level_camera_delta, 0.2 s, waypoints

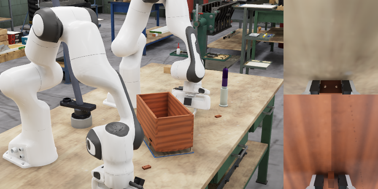R -72 736 1069, 0 100 0, 78 0 -63, 20. L 227 740 1904, -14 94 -31, 91 0 -42, 30. Camera 757, 0 32 95, 100 1 0

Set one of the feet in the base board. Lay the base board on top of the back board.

R500500500500499500480 L500500500500500500470
